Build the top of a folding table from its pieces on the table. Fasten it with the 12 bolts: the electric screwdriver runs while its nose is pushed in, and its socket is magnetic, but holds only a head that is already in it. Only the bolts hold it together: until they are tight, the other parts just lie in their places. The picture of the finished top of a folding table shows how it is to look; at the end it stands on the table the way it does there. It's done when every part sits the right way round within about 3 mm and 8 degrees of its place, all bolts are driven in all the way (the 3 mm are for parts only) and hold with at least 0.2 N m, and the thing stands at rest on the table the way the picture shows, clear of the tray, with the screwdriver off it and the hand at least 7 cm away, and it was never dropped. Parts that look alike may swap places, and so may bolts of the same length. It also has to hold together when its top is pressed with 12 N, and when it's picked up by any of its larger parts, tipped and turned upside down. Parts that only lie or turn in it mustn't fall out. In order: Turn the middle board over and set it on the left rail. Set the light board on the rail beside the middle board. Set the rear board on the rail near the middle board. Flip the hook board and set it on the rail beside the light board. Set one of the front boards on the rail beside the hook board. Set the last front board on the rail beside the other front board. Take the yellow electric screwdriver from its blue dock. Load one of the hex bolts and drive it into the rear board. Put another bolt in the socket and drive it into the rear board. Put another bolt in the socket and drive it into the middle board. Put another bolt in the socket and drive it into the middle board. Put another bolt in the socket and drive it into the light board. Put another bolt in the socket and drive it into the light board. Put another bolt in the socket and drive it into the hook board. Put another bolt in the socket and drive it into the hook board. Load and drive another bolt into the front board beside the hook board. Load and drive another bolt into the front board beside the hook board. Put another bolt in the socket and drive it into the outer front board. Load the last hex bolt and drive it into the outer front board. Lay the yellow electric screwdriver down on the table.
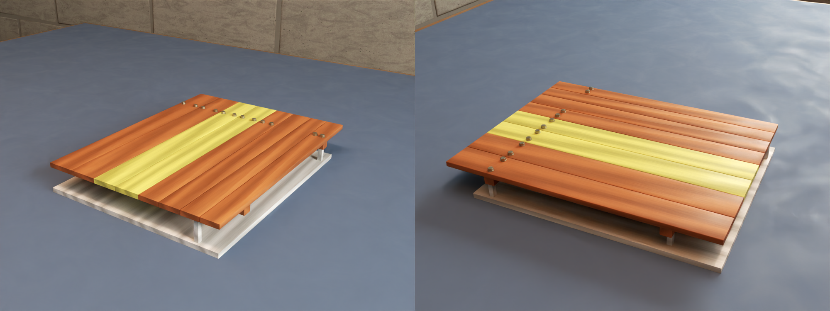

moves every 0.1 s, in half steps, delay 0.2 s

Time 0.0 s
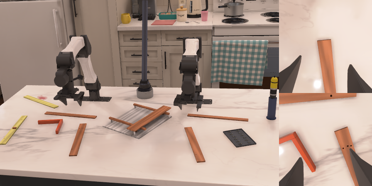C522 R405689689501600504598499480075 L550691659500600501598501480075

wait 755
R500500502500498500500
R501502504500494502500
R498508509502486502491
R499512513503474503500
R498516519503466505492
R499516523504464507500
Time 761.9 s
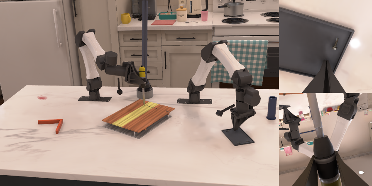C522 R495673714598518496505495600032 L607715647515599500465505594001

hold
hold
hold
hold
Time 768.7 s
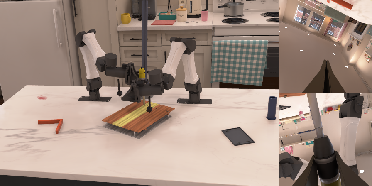C522 R495675714598517496505495600032 L467674675401504511490524403001

L501496504
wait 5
R506496499496498501500
R510492498497500505500
R515490495498500509500
R523490493497500517500
R531490493499498523500
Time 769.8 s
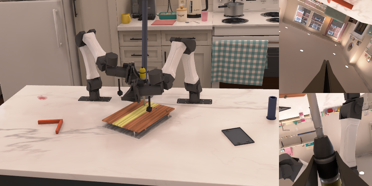C522 R496675714598519496505495600032 L467674675401504511490524403001

R538492494498498529500
R540494496498498529500
R542492495496500528500
R543490493495498526500
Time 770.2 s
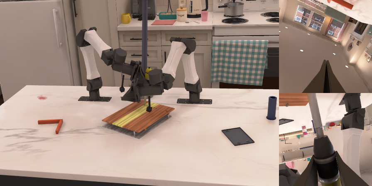C522 R502676714593538498505494600032 L467674675401504511490524403001

R543486491494498522500
R540480487493496516500
R534468487490496502500
R528458486488498490500
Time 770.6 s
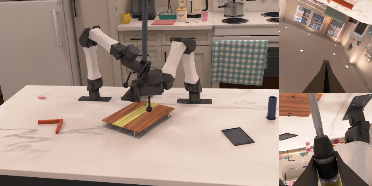C522 R507677714584554498506494600032 L467674675401504511490524403001

R523450485485498485500
R524448487484498483500
R522450487
hold
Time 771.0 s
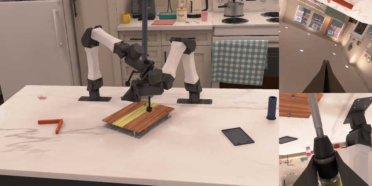C522 R510677714581559498505495600032 L467674675401504511490524403001

hold
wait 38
R516452488489498486500
R514446487491498486500
R506424478490502482500
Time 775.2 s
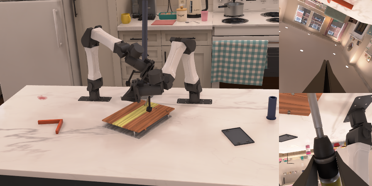C522 R510676713581558498505496600032 L467674675401504511490524403001

R490402461489510476500
R468390444486516470500
R451390435485520468500
R440388437487522466500
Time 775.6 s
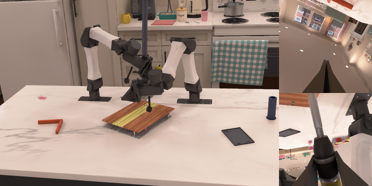C522 R507669709584554494511496599032 L467674675401504511490524403001

R435388444487520466500
R432386451485520466500
R432388451483520469500
R429392444480518472500
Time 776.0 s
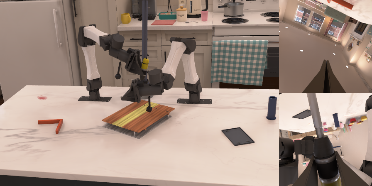C522 R496657699588543480524494597032 L467674675401504511490524403001

R427396438478516474500
R428404429475516477500
R434414428471514480500
R445440434472510485500
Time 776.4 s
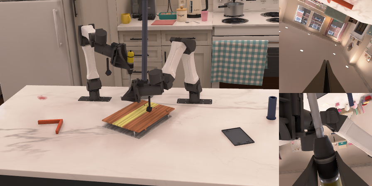C522 R479643687589528464540491591032 L467674675401504511490524403001

R458466448475506489500
R474478467
R488482484
hold
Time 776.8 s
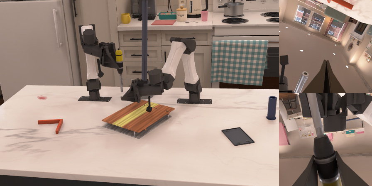C522 R468639675587519454547495588032 L467674675401504511490524403001

hold
hold
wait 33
L499494506504502501500
L495492515516502499500
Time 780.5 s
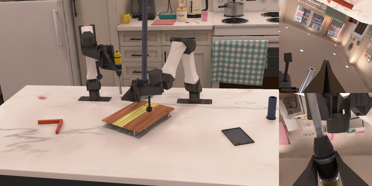C522 R467641674587519454547495588032 L467674675401504511490524403001

L494490520526500497500
L496490519530500496500
L499486515524502499500
L500484508512502499500
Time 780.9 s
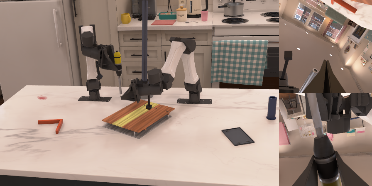C522 R467641674587519454547495588032 L466673678401504512490536407001

R502468498 L499480506
L501480504
R502470498 L503482505
R502472498487498499500 L505484503
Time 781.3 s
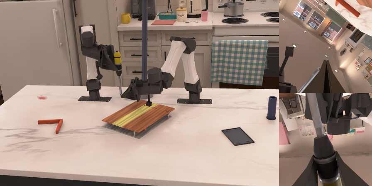C522 R467641674587518455547495588032 L466672679401504513490544411001

R502476498 L501486506497502505500
L493486506
R500478498 L493484504495500505500
R500480498489498498500 L504488499
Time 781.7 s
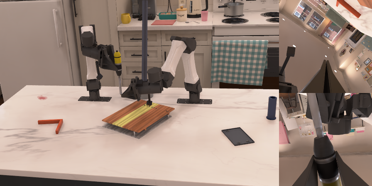C522 R468641674587518455547496588032 L467671680401504513490545411001

R500482498 L508486500
L500482508495500505500
R500482498492500500500 L494480509
L499478506493502506500
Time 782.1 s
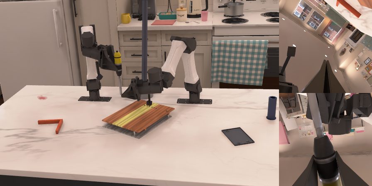C522 R468641674587518455547495588032 L467671680401504513491545411001

R497482497 L502478508487502507500
R497484497 L499478506471502508500
L498480502459502509500
L500480500453502510500
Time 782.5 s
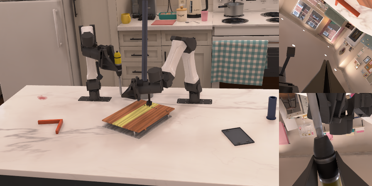C522 R467641674587518455547495588032 L467671680401504512491544410001

R499484496492502500500 L500478500457500509500
R499484496492506500500 L500476500463496510500
R496484493490510500500 L498474500470494511500
R496484493490510500500 L498472500471492510500
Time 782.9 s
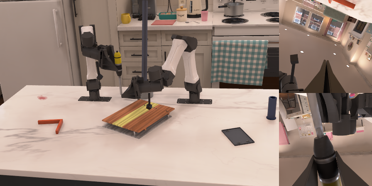C522 R468641674587518455547494588032 L467672680401505509492518402001

R496482493490512502500 L498470498475490509500
R496480493490518502500 L496468499484486510500
R496480493490522500500 L496466499490484510500
R497480495490522500500 L498468500492482510500
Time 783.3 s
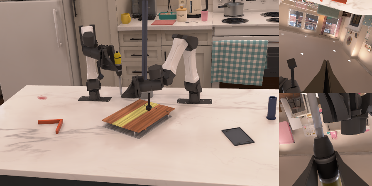C522 R468642674584519449552495585032 L467672679400504501499506400001

R499480494490522500500 L500468502492482510500
R499480494490522500500 L501466504494482509500
R498478492490522500500 L499466504494482511500
R498478492490522500500 L497464503494482511500
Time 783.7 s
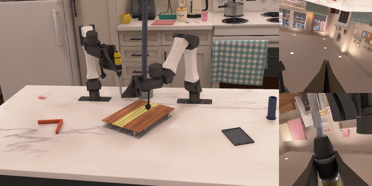C522 R468642674576519438564495577032 L467671679401503488512505401001

R498476492490516500500 L496466501492488510500
R497474495489502498500 L495468497491500508500
R497470497487494497500 L497476495491510508500
R501458496483492497500 L498488498495510505500
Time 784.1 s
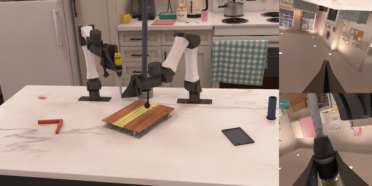C522 R468642673568520430572496569032 L467671679403503477523506403001

R503448493479496496500 L500500498500504500500
R502438491476498495500 L502508498502500498500
R502434489474500493500 L502512498503500495500
L502510498
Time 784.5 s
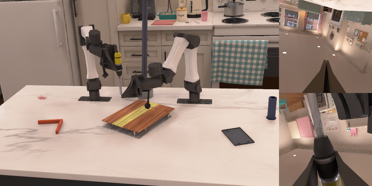C522 R467642673571519432570496572032 L467672679402504481519507402001

L502508498
hold
R501444496
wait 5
L501504496502500500500
L502502491504500501500
L503498487511500502500
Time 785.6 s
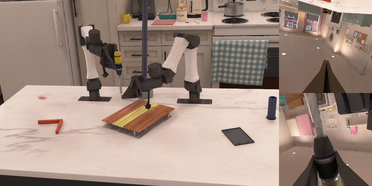C522 R468640673571518432570497572032 L467673679402505482519507402001

L504490481517502504500
L504486479520502506500
L504488481517500504500
L501492487511500504500
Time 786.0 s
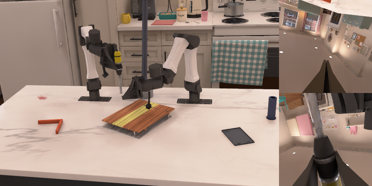C522 R468640673571518432570497572032 L468673677402505482518514403001

hold
hold
L500500498502500500500
hold
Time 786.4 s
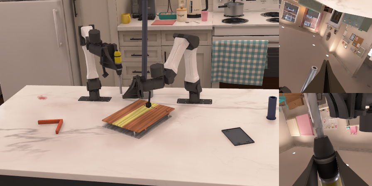C522 R468640673571518432570497572032 L469671674402503483518522404001

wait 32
L498502500504502501500
L492502510515502503500
L487500517524500505500
L491496516528500506500
L493494516526504505500
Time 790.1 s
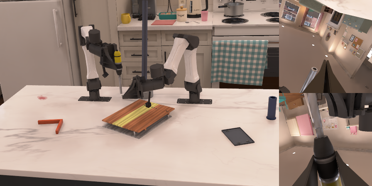C522 R468640673571518432570497572032 L468671675401504484517527405001

L498492511517502503500
L498486509507502503500
R501446496 L499484504
R501448496481498496500 L499482506
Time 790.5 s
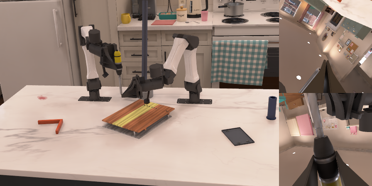C522 R468640673571518432570497572032 L467670678401503485515542411001

R501450496 L503482503
R501452496483500496500 L500484502497500503500
R499454494 L490486502
R499456494483500497500 L489486498
